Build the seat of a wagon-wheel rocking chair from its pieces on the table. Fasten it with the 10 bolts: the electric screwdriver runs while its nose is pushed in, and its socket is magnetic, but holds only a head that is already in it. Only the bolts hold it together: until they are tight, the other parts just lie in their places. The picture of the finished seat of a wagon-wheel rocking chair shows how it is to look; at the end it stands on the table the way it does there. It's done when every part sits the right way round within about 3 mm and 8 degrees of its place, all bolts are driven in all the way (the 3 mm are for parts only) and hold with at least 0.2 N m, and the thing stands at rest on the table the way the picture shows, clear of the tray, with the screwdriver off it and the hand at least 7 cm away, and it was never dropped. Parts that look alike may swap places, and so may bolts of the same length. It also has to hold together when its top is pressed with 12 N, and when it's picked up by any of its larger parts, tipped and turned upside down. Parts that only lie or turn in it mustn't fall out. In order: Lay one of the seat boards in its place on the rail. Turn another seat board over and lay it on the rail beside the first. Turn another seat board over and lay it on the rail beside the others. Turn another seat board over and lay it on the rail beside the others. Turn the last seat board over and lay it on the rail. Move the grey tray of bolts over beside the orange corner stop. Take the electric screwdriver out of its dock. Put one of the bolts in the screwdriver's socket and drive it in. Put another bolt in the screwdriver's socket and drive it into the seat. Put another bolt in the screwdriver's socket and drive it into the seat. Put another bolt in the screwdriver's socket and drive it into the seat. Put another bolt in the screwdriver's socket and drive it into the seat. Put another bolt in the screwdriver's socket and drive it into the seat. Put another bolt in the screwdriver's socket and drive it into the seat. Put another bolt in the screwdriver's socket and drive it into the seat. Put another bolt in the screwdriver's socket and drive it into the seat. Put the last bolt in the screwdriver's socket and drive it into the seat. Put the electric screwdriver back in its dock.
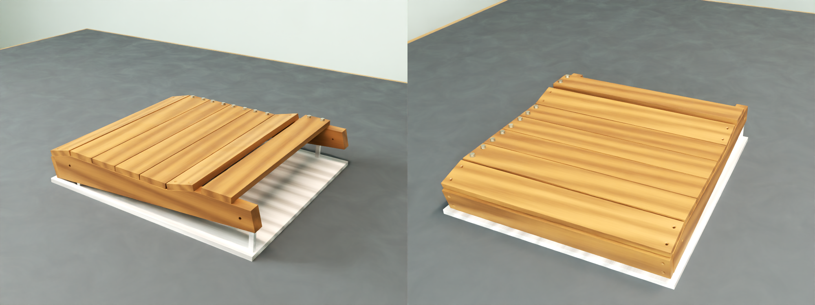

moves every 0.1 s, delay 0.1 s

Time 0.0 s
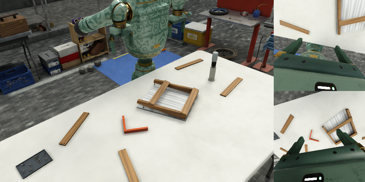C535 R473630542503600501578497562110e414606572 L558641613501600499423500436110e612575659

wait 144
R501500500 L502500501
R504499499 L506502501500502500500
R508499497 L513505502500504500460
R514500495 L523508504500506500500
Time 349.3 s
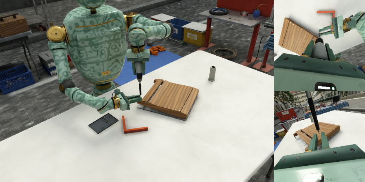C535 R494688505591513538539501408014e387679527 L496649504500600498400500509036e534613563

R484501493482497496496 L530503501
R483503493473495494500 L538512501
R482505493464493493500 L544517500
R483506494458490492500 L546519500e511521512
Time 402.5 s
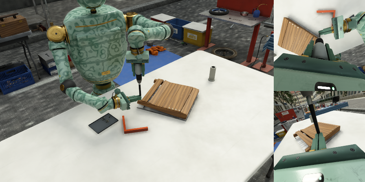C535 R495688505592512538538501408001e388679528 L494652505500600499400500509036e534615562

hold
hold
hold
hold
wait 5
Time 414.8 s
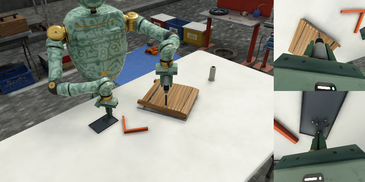C535 R447721508498600503404497530003e375671517 L531673507500600499400500509036e545633576

R497501493 L501500502
R497501492 L498500503
L497500500
R500499499499500500505 L500501498
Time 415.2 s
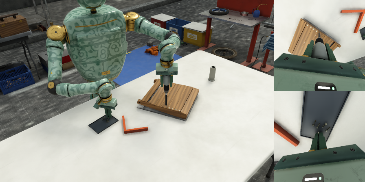C535 R446722505498600503405497530003e375671516 L531673507500600498400500509036e546634577

R501499501 L501500500
R500499502 L501500503
R500501502 L500499503
R500503501 L499500500
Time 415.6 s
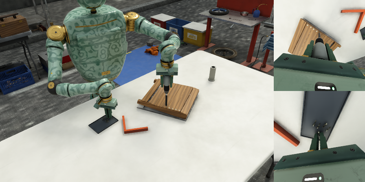C535 R446721505498600502405497530006e375671516 L531673507500600498400500509036e545634577

hold
R499501501
hold
hold
hold
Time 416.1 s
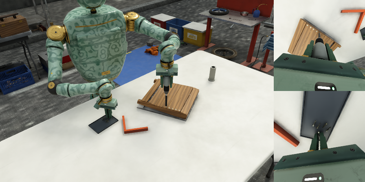C535 R446722506498600502405498530006e375671517 L531674507500600498400500509036e545634577

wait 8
R499501501500500500503 L500500500
R499501501500500500503 L500502500
L499504500
L499505500
R499501501500500500491 L499505500
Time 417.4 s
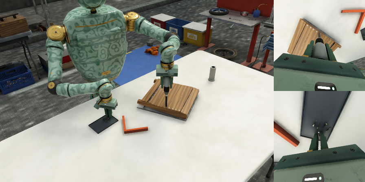C535 R446722506498600502405498530008e375671517 L531675507500600498400500509036e545635577

L500505500
L500505500
hold
R501499500500501500500
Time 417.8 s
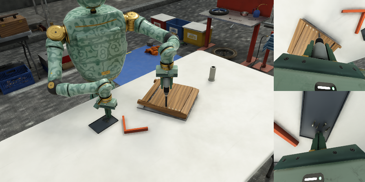C535 R445722506498600502405498530002e375671517 L531676507500600499400500509036e545635577

R501496500 L500504500
R501491500501505498500
R502487500502511496500e496500499
R505484500504519494500 L499504501
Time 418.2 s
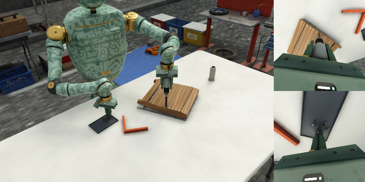C535 R446720506499600502406499533002e374670516 L531676507500600499400500509036e545635577

R508484500507528492500
R511485499510534491500
R515487499512538490500 L500504500
R517489499515540491500
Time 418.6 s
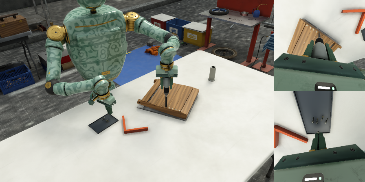C535 R449714506513599509426503567002e372670516 L531676507500600498400500509036e545636577

R518489498517540491500e498507506
R518489498519540492500
R517489499521539493500
R517489499523538494500 L500504501
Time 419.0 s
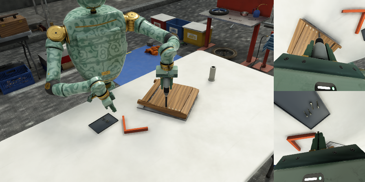C535 R457709505535592519479488597002e371672518 L531676507500600499400500509036e545636577

R518489499525536495500
R518488499527535496500e503507507
R517488499529534497500 L499504500
R517488499531533498500 L499505500
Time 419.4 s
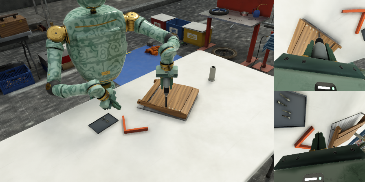C535 R465703504555579526529452583002e371674520 L531676507500600498400500509036e545636577

R516487498532531499500
R516487498533529499500
R517487499535527499500
R517488499537525501500e508505507
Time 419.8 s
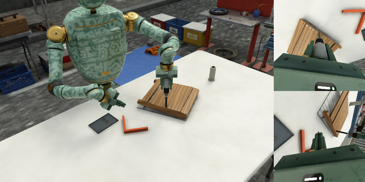C535 R472698503571563531556423529002e373676522 L531677507500600499400500509036e545636577

R516487498538523502500
R516487498539521502500
R516487498540520502500
R516488500541517503500 L500504501
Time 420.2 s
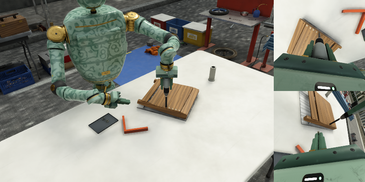C535 R479692502582544535556426462002e377677523 L531677507500600498400500509036e545636577

R515490501542515503500
R516493503540512503500
R518496505536509503500 L500505500
R518498507529506503500
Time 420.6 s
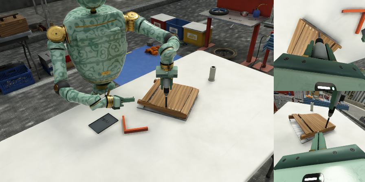C535 R486688502590524537544468416002e381678525 L531677507500600498400500509036e545636577

R517500507521503502500
R514500506513502501500
R510500505
R505501503
